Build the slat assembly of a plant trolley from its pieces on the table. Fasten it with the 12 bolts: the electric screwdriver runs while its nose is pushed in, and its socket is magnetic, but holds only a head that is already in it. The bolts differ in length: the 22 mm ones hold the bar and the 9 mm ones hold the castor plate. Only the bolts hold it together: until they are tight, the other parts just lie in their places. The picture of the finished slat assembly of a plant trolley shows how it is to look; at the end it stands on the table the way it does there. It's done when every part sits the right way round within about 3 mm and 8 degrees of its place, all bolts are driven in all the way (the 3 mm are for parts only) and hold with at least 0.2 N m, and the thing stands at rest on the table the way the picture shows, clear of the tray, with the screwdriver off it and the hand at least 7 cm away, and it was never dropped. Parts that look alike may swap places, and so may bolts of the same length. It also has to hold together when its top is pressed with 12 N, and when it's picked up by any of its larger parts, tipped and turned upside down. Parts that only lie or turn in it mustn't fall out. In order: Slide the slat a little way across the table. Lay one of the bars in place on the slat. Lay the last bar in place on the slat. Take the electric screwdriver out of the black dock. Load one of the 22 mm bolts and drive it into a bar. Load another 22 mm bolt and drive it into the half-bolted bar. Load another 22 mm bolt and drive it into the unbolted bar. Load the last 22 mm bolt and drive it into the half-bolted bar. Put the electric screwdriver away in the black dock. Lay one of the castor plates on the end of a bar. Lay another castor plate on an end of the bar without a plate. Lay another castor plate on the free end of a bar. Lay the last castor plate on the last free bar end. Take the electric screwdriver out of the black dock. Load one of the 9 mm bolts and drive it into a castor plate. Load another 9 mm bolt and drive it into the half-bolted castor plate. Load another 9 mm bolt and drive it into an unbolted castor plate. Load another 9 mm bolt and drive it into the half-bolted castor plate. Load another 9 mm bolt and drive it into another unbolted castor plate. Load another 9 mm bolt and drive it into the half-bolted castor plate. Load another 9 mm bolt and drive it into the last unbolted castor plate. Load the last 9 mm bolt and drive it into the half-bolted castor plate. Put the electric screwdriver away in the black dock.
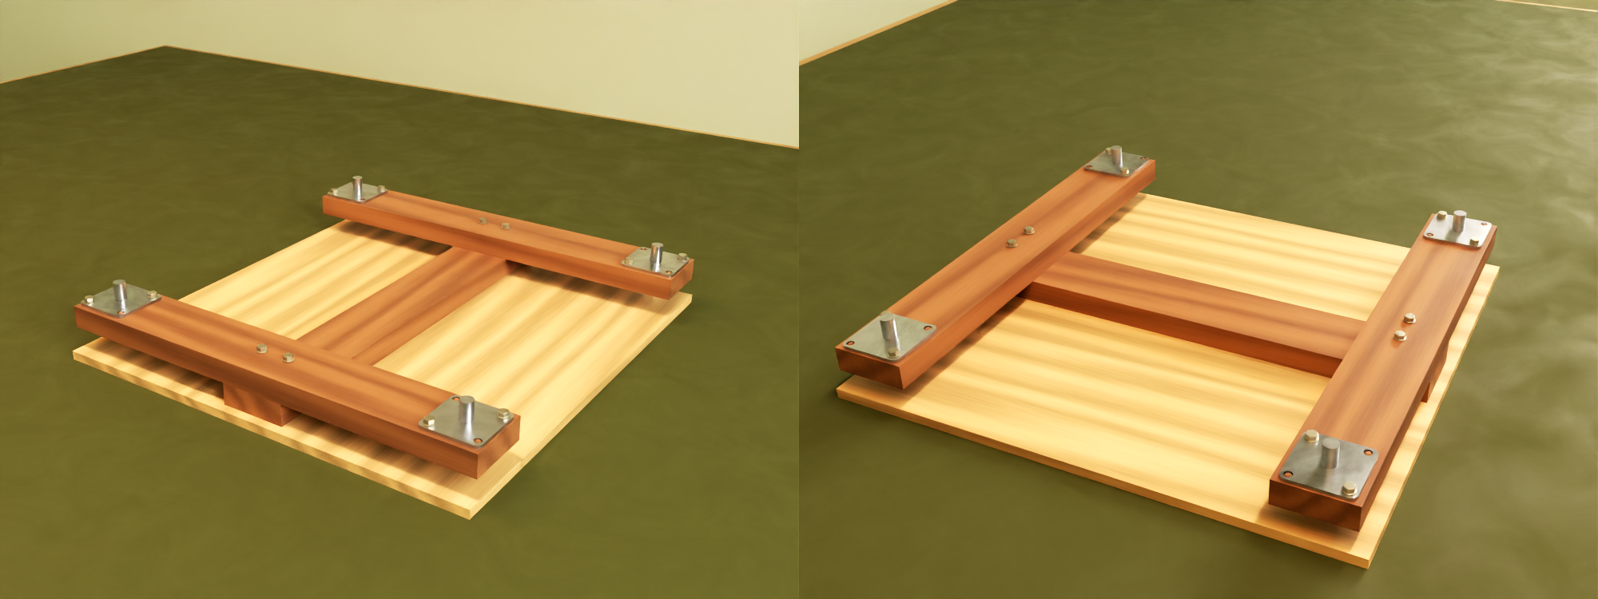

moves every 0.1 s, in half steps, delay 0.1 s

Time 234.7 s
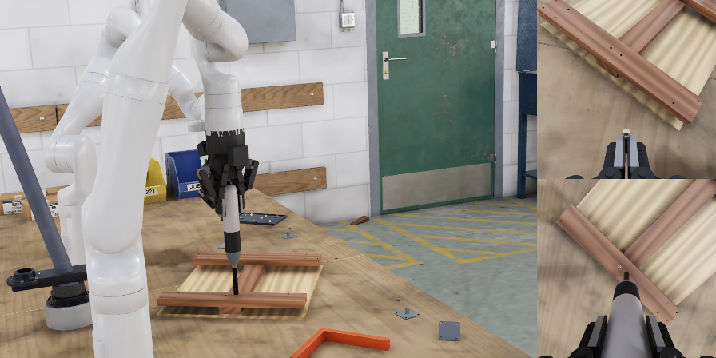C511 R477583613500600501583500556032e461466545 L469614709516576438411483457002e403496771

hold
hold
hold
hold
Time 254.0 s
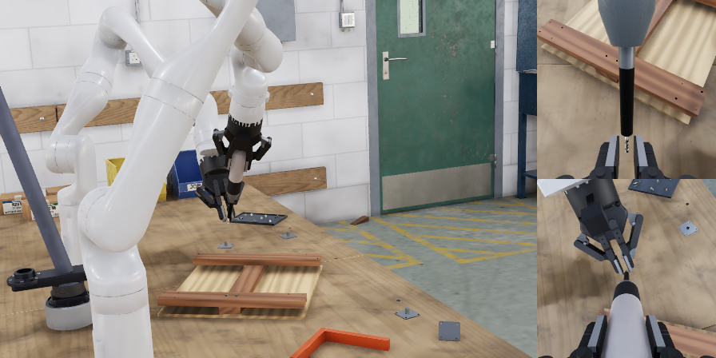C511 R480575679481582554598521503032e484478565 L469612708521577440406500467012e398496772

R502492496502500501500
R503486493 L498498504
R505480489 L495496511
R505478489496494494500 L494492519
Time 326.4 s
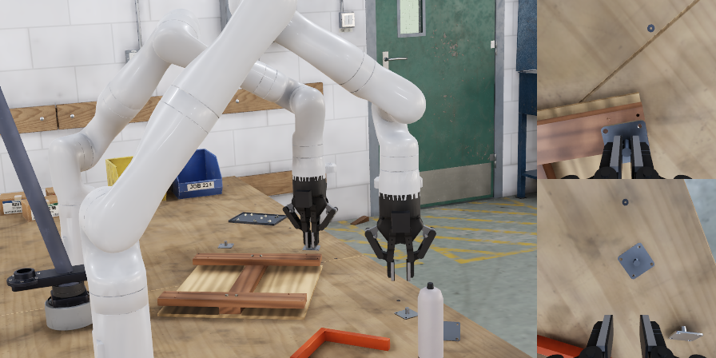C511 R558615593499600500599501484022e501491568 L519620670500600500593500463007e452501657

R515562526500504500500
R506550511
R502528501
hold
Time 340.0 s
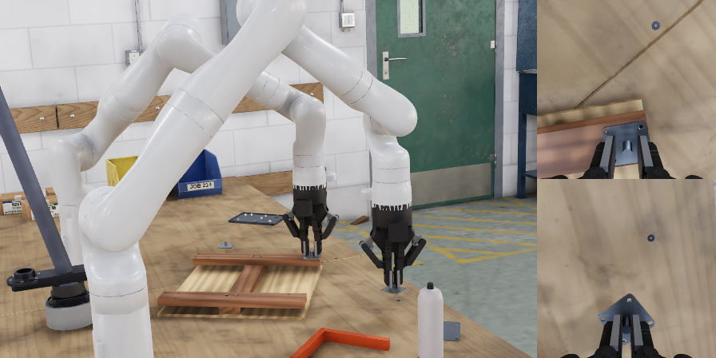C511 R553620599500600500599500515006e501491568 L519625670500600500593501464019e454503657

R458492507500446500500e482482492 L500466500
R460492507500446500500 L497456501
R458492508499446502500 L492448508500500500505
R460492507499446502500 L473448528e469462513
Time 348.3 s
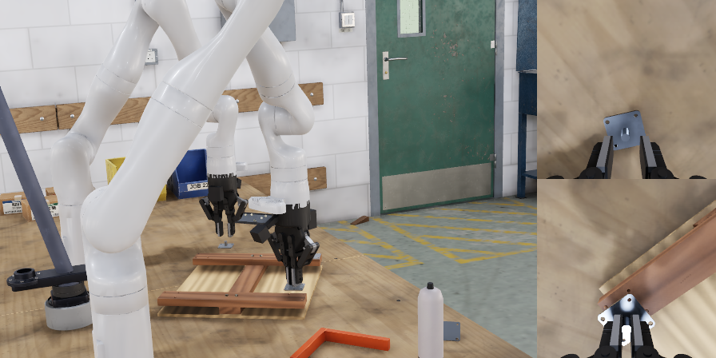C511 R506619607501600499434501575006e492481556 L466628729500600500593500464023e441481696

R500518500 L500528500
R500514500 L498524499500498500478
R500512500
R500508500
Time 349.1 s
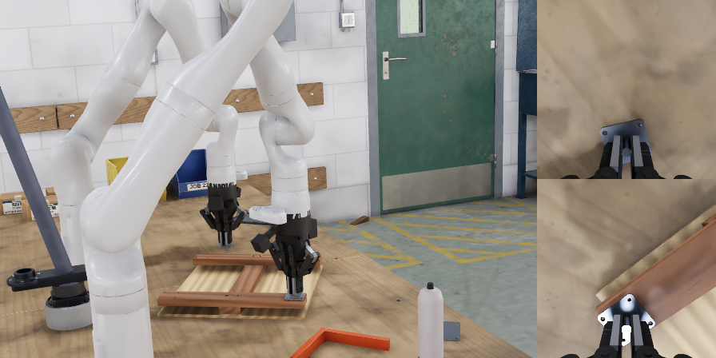C511 R506624607501600499434501575006e495484559 L466634729500600500593500465007e445484698

R500504500
hold
R500506500
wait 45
R500506500500500500514 L500490500500502500500
L501470498
L500450494500510500500
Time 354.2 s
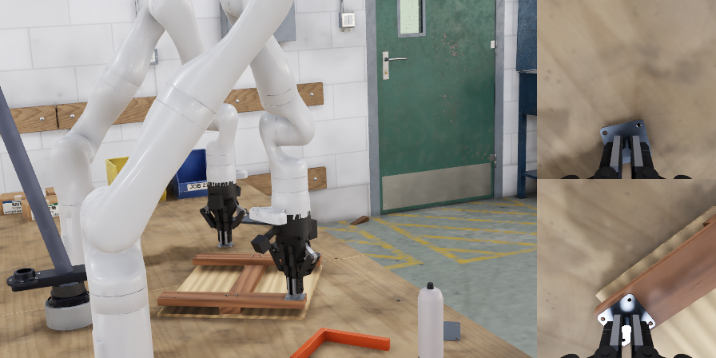C511 R506625607501600499434501575017e495484559 L466631729500600500593500464007e443482697

L497444486500528500500
R499496502 L495450481499542502500
R500488500 L494470474499550502500
R500480500 L494486474500552500500
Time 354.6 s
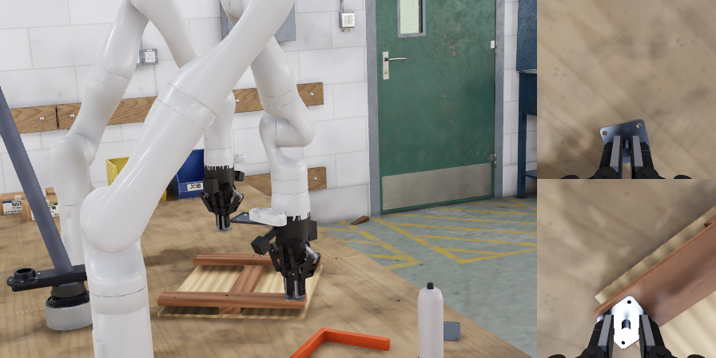C511 R506624607501600499434501575021e495484559 L465621725500600500580500439007e433476694

R503476499 L494494474500552500500
R503468499 L495494474500552500500
R503458499 L494494474500554500500
R509450495500510500500e471476477 L494494474500554500500
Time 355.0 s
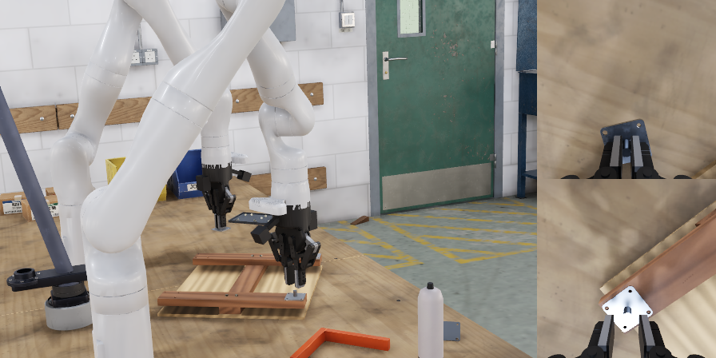C511 R506618607501600499434501575021e493482556 L464620719500600500554500416007e429474695

R525448487500528500500 L495496474500552500500
R541458480500544500500 L494498474500552500500
R547480476501550503500 L494496474498552499500
R548498472501552503532 L494494474498552499500
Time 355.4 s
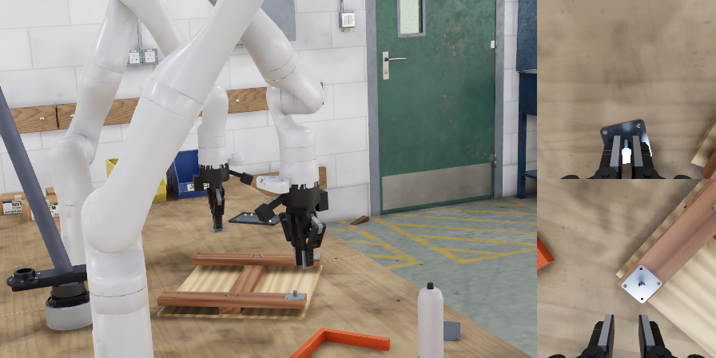C511 R512608604501600499453501588021e487477551 L463619713500600500517500401007e426472695

R549506470500554500500 L494496474500552500500e488494497
R548506472500554500500 L494496474500552500500
R550504473500552500500 L494496472500552500500
R549506470500552500500 L494496474500552500500
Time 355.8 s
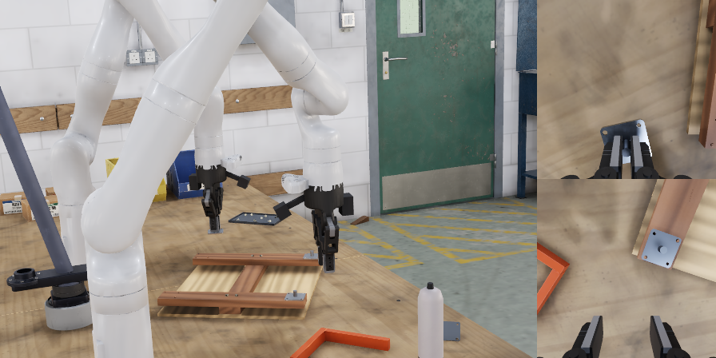C511 R523609598500600500491500600050e488478550 L462618707500600500477500403007e423471696

R548504472500552500500 L494496474500552500500
R548506472500554500500 L494496474500552500500
R549506475500554500500 L494496474500552500500
R550506473498552499500 L494494474500552500500
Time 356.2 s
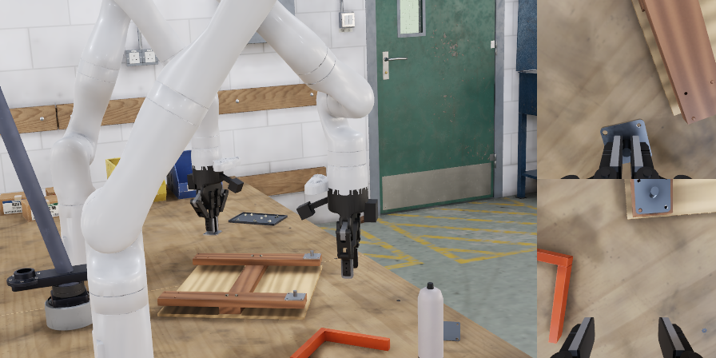C511 R534610592500600500531500595053e491479549 L460617701500600500441500419007e420470696

R550506473498552499500 L495494474498552499500
R548506472501552498500 L494496474497552501500
R548508472501552498500 L494496474499552502500
R550504473501552498500 L494496474500552500500
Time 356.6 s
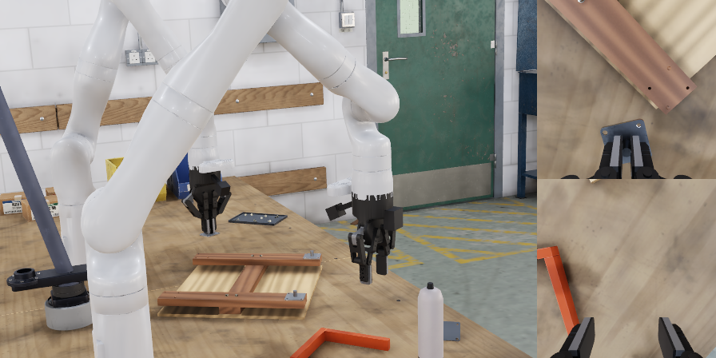C511 R546612585500600500569500572053e495482550 L458616695500600499412500453007e417469698

R547506474500552500500 L494496474500552500500
R550506473500552500500e519516512 L494496474500552500500
R550506473500552500500 L495494474500552500500
R548506472500552500500 L494494474500552500500
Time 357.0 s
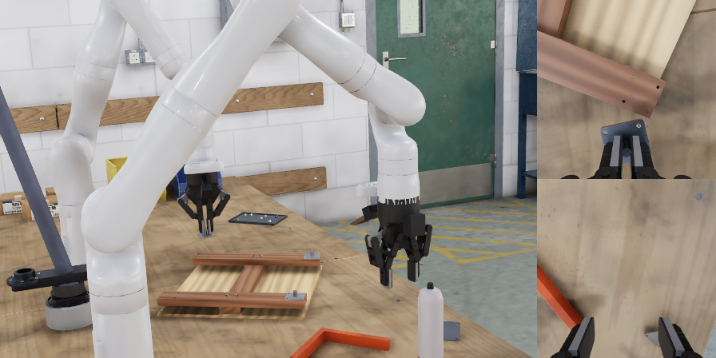C511 R557613579499600500592501539053e500486552 L457615689500600500400500491007e416468698

R550506473500554500500 L494496474498552499500
R549506475500554500500 L494500474498552499500
R547510474500552500500 L495504474500550500500e506502496
R547520474500550500500 L496514479500542500500
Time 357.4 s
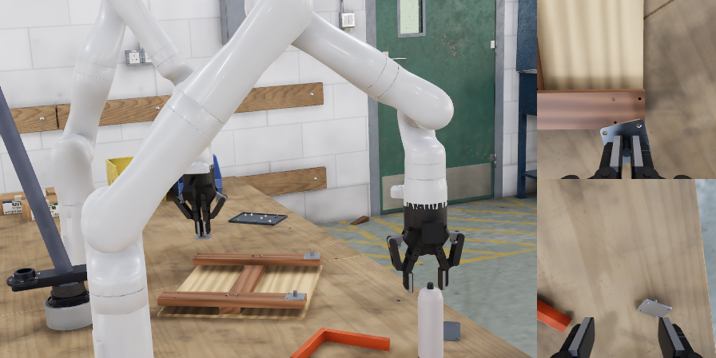C511 R567615573499600500600501500053e505491554 L455615683501600499405501530007e416468699

R542540476498546499500 L496528488500524500500
R530554484498534499500 L496532494500510500500
R514552493501516498500 L499518497500504500500
R505536498
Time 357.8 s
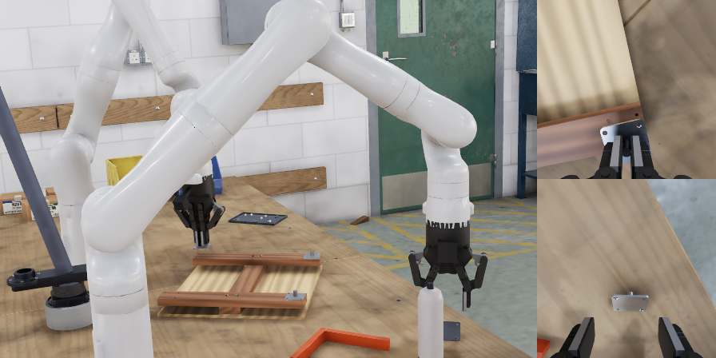C511 R574623570499600500597501475053e511497555 L455620681500600499409501541007e421470698

R501516498
hold
hold
L500500500
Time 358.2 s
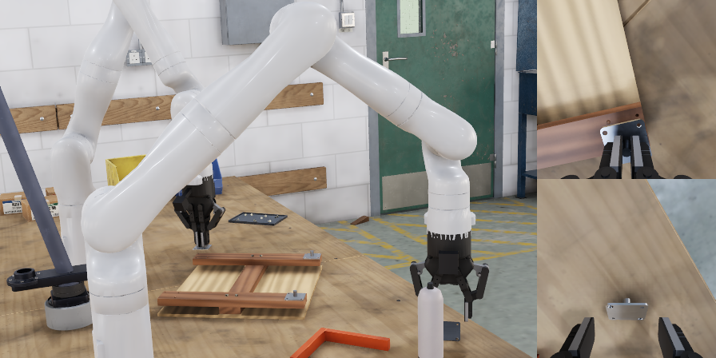C511 R574626569500600500597500475053e513499555 L455620681500600499409501541007e422470698

hold
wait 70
R500506500 L500506500
R500516500 L500514500502500501500
R498524499 L500518500
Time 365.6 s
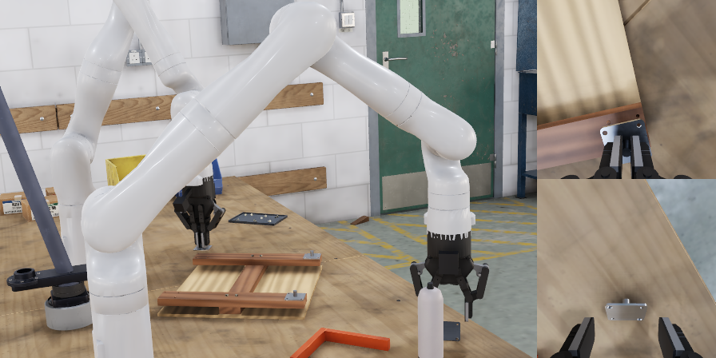C511 R574628569500600500597500475053e513500555 L455622681500600500409500541007e423471697

R500524500500502500500 L500516500
R503520499 L498514499
R501520498500500500460 L500510500
R498512499500500500460 L500506500
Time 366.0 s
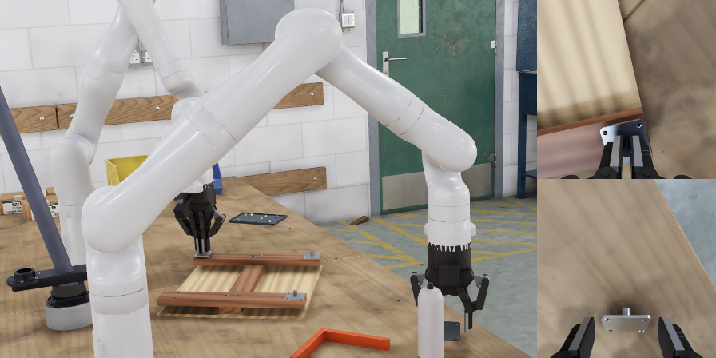C511 R574633569500600500597501474053e515503556 L455625681500600500409500541007e427473696

R500504500500500500460 L500504500
R502500501 L500504500
R500500500500500500490
R498500499500500500490 L500504500
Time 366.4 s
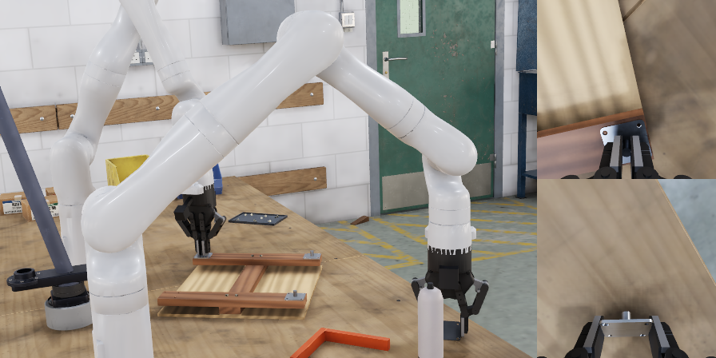C511 R574633569499600500597501474037e515503556 L455625681500600500409500541007e427473696

R500500500500500500490
L499506502
hold
hold
hold
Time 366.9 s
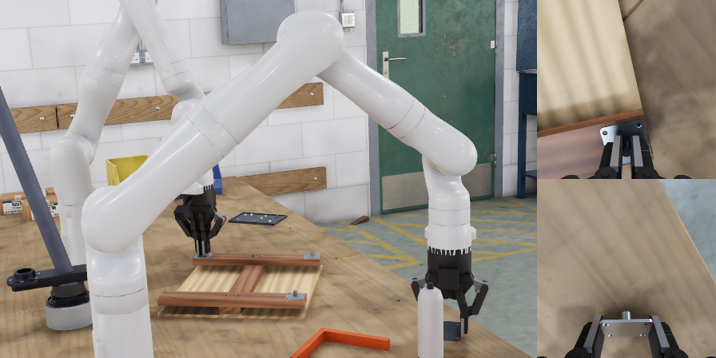C511 R574633569499600500597501474037e515503556 L455625681500600500409500541007e427473696

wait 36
L500506500500500500514
R499484502
R497464501
R488440513504496500500
R472434525511494505500
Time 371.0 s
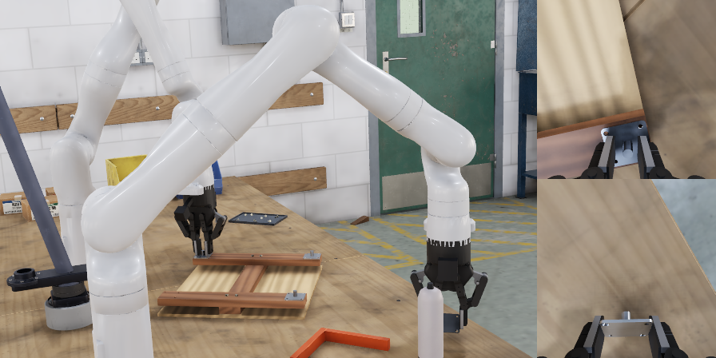C511 R574628570500600501597500475037e514501555 L455626681500600500409500541020e428473696

R455440540519490506500 L497498501
R441456554525486508500 L497492501
R430470560529484510500 L499482502
R430472564531486508500 L502472501
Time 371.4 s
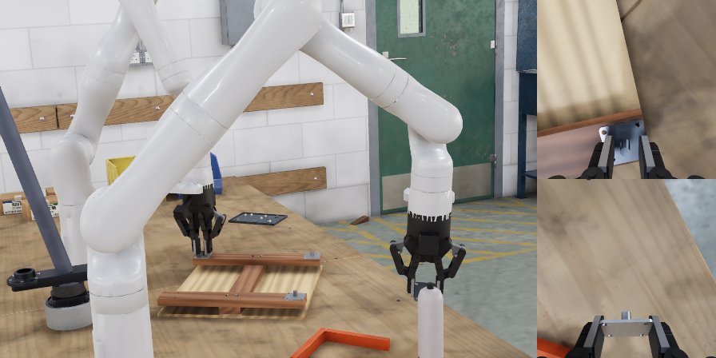C511 R563617579495599515598508484037e507492549 L455625681500600500409500541021e427473696

R431472562532486507500e481480457 L500462500
R430472564532484507500 L503454499500498500500
R430472564534486507500 L507444499494486500500
R428472564534486506500 L512438496484472498500
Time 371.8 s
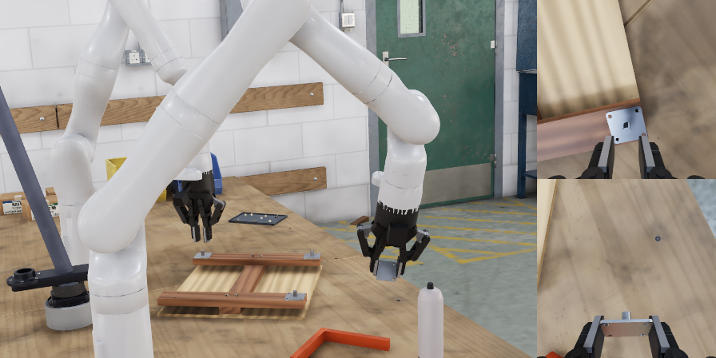C511 R548611593488593536599514498037e502487540 L455616681501600499408501540021e419469698

R428472564533486503500 L519448495478460495500
R430474566533486503500 L522468494474454496500
R431474567533488503500 L524482495470454499500
R430474564533488503500 L524486495470454500500
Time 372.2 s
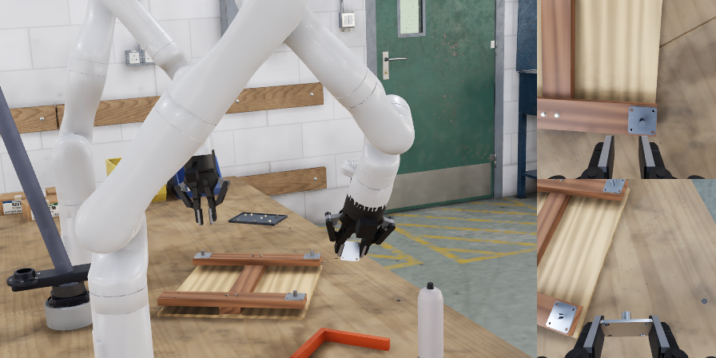C511 R531604609480580557598515513037e500487529 L460605680507598482400508506021e406465705

R430472564534488501500 L524486495469454502500
R430472564536488502500 L521488496469454507500
R430472564536490502500e527538450 L521488496468456509500
R431474562535492499500 L524488495466456508500e510508532
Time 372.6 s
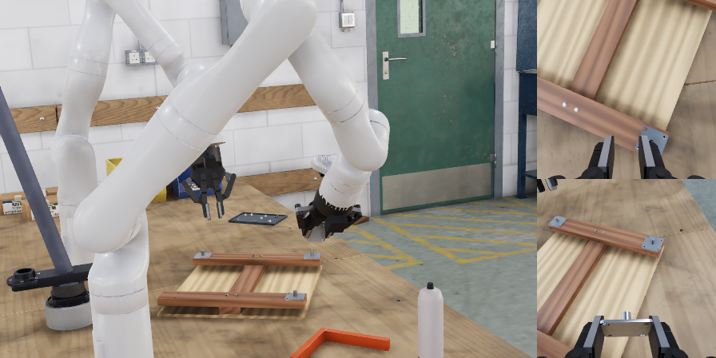C511 R518599621475566571596512524037e503490521 L464603679511593466403503475021e406466710

R428472564535492499500 L524488495466458510500
R430472564535492499500 L523488497467458512500
R438482567531494498500 L523486497466460514500
R446494569522496498500 L521488496465462516500
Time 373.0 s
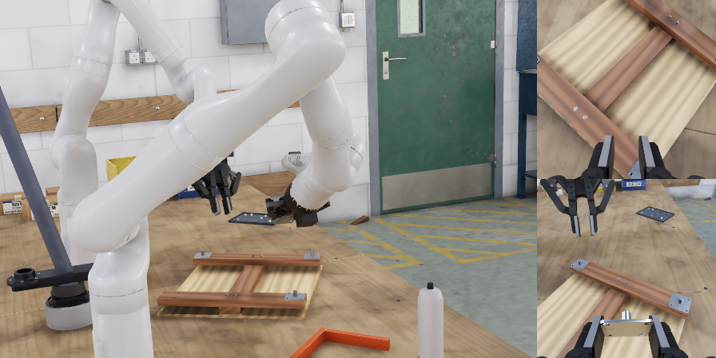C511 R502593637470546584595502532037e514507510 L470599678518583447418483445021e410469719

R460506561513498499500 L521488496465464518500
R474512548506500500500 L521488496464464520500
R489510528 L521486496463466522500
R497506512 L521486496462468523500
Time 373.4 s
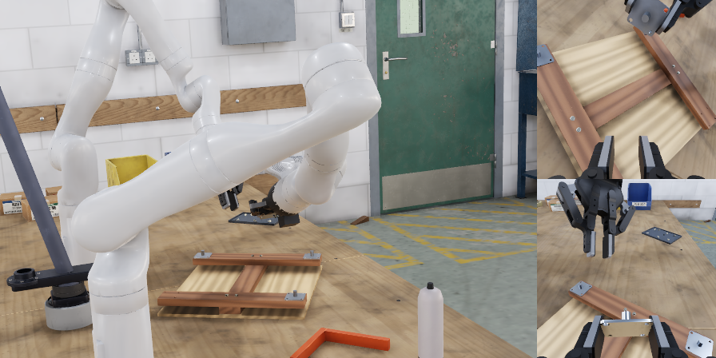C511 R496595646470540586594500533037e522518512 L474597678522572434437460434021e413472726

L521486496464468524500
L521488496463470526500
L521486496461474527500
R500500500 L520486498461474527500
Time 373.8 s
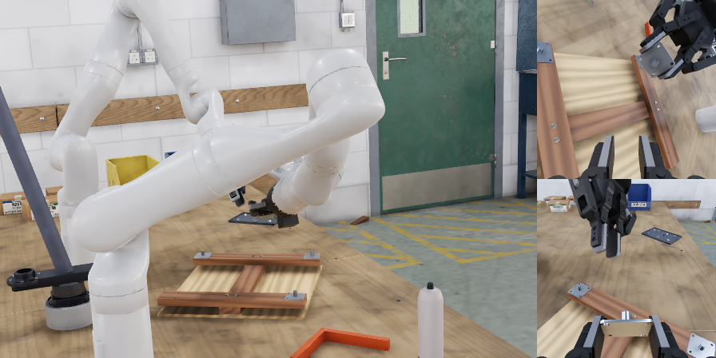C511 R496595647470540586594500533037e524520512 L479593677527555421466429439021e421480738

L520486493462476530500
L522488488461480532500
L528492479459482531500
L532496465461484532500
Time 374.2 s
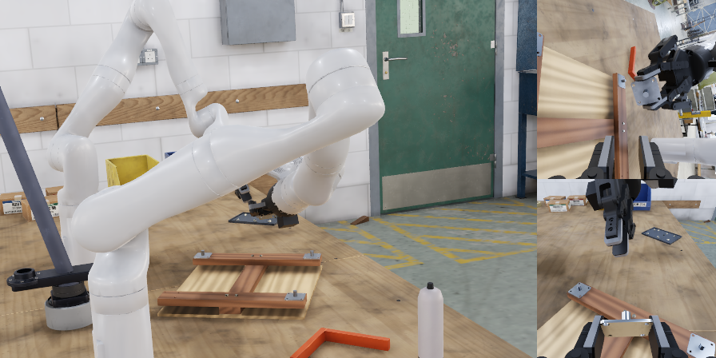C511 R496595647470540586594500533037e524520512 L484591675529540413490411456021e426486745

L529502449468488526500
L530508439479492515500
L524512443490496509500
L516510455497498503500
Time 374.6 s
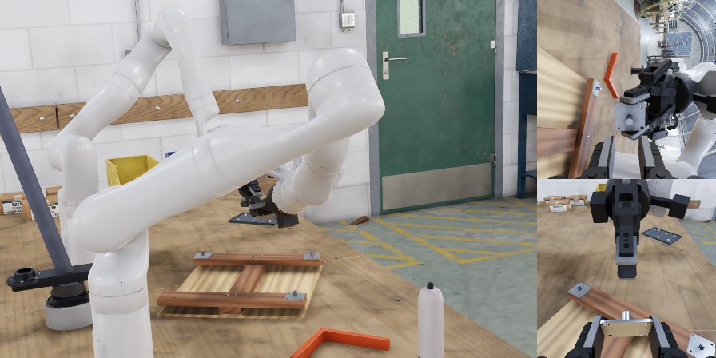C511 R496595647470540586594500533037e524520513 L490592664531526408508403475021e438497750

L508506475
L502504490
hold
hold
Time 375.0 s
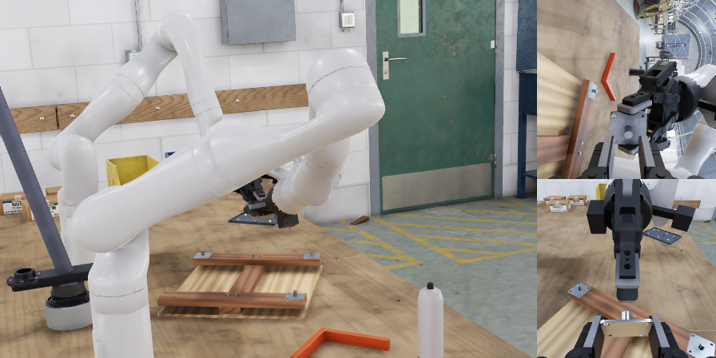C511 R496595647470540586594500533037e524520512 L492593660531526408509403476021e442500749

hold
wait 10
L502500490499494497500
L503504482499488497500
L503506477499488497500
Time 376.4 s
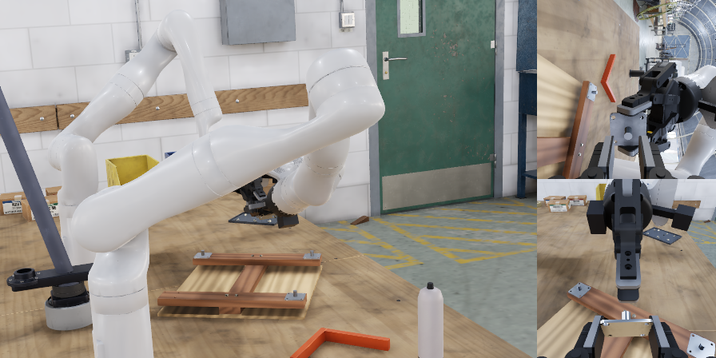C511 R496595647470540586594500533037e524520512 L492593658534525409508403476021e442500749

L505506478499492497500
L505504478499496497500
L503504482
L504502491500498500500
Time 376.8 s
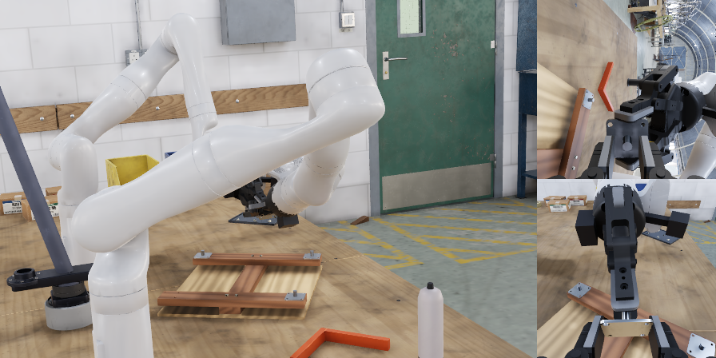C511 R496595647470540586594500533037e524520513 L493595654539524411508403477021e444502749

hold
L500500500
L500500500500500500479
hold
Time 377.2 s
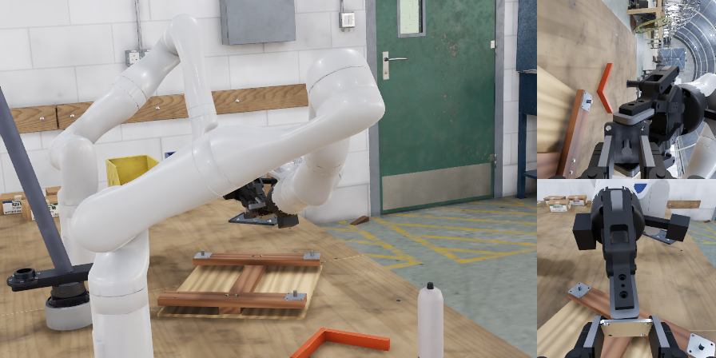C511 R496595647470540586594500533037e524520512 L493595653539524411508403478021e445503748

hold
hold
hold
hold
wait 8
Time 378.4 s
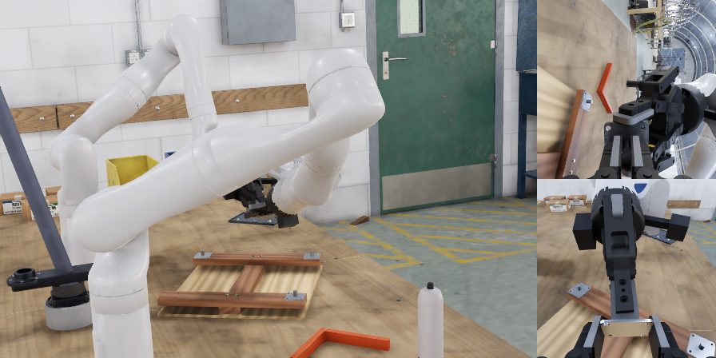C511 R496595647470540586594500533037e524520513 L493595653539524411508403478007e445503748

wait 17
R500500500500500500519
hold
hold
hold
hold
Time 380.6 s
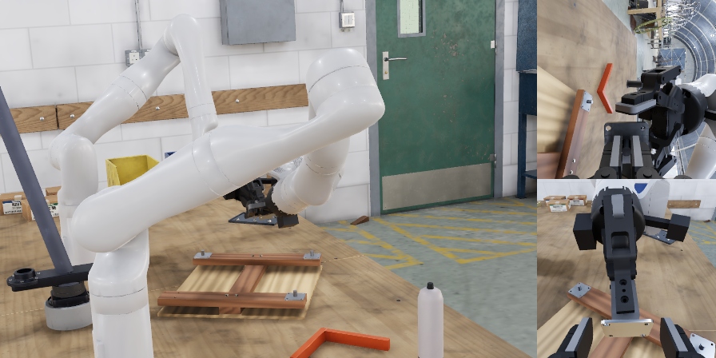C511 R496595647470540586594500533056e524520513 L493595653539524411508403478007e445503748

hold
R501498498
R503496493
R507492483 L498500504
R510488471 L495498511
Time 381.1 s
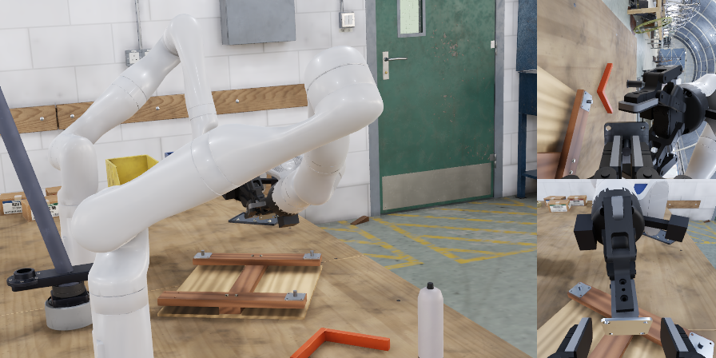C511 R496594645470541586594500533056e522519511 L493595653539524411508403478007e445503748

R512482461 L492496514503500497500
R517478453e463456470 L486500503512504492500
R517478449 L479506487523508486500
R518484447496500500500 L472512478532510481500
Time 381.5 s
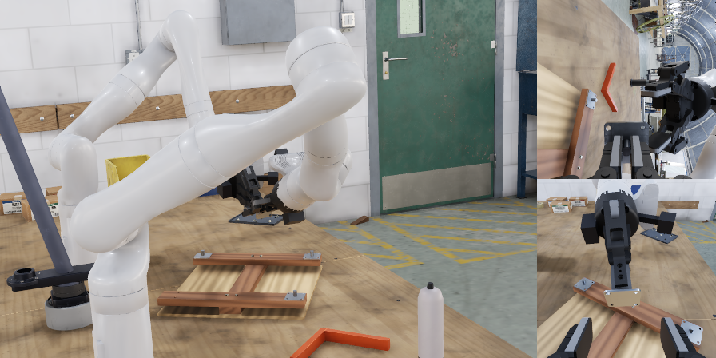C511 R499590637470541586595500533056e517513506 L491595654539527412504404472007e443500748

R517490444489500500500 L469512476539514475500
R520490430486502498500 L465514475543518474500
R525488417481502499504e421416502 L466514473543520474500
R528488410478502500500 L464514472543522474500
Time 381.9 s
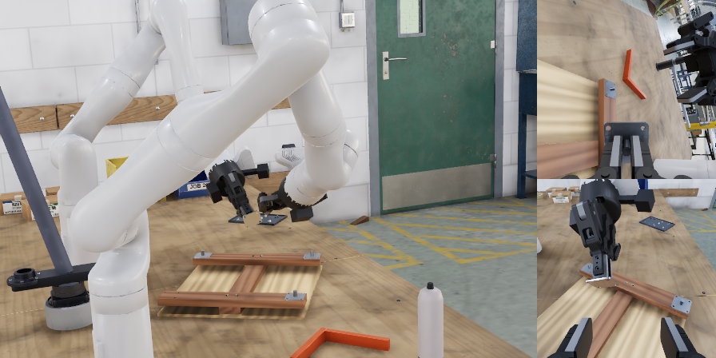C511 R504587621472549582595502531057e501495502 L483598648535547419479420444007e437486732

R527488407478502500500 L463514474542524476500
R530488406479502498500 L463516474541526478500
R528488406479502498500 L463516474541528478500
R530488406479502498500 L463514474541528480500
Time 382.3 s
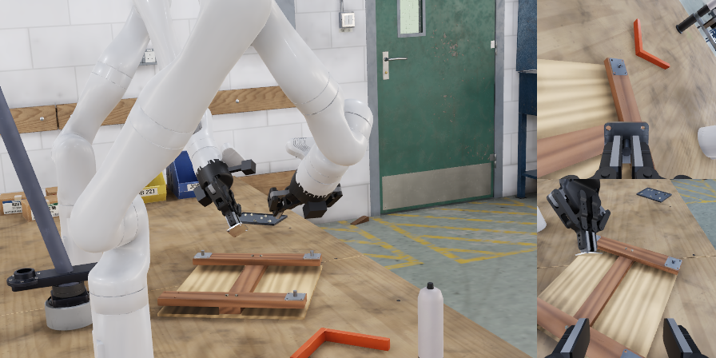C511 R509585603474560576596505528060e488485503 L476601643531563428457442431007e432478720

R530490406478502500500 L463514474540530482500
R530488406477502499500 L463516474539534484500
R526488411479502498500 L465514475536534487500
R521490429484502498500 L473510480530526491500
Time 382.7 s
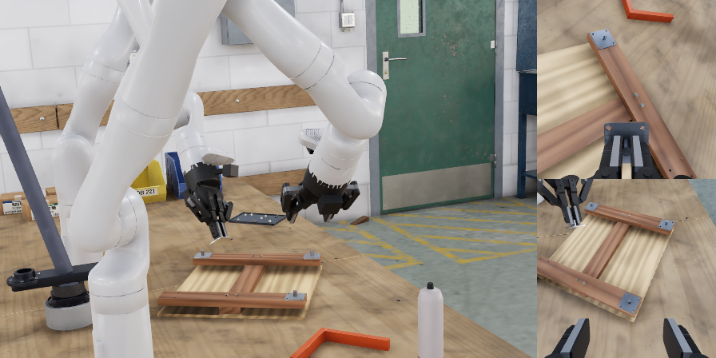C511 R515582581477573565597508524060e474476505 L467604636524579444432473432007e422471705

R518494445487502499500 L478510485523522492500e480490459
R518494451487502499500 L482508486520520493500
R515494452487502499500 L482508486519520495500e477490445
R515494454490502498500 L482508486519520495500
